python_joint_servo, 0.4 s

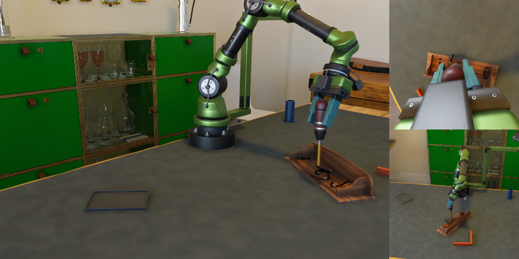R joints -24 26 -20 92 -40 81 90, 433 -24 174, -2 -41 -91, -98 18 -6, 39. Camera 920 -933 443, -71 65 -29, 68 74 0
arm.servo_j([-0.415, 0.446, -0.353, 1.607, -0.692, 1.411, 1.567])
arm.gripper.move(0.039)

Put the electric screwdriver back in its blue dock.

arm.servo_j([-0.377, 0.483, -0.345, 1.543, -0.671, 1.478, 1.473])
arm.gripper.move(0.029)
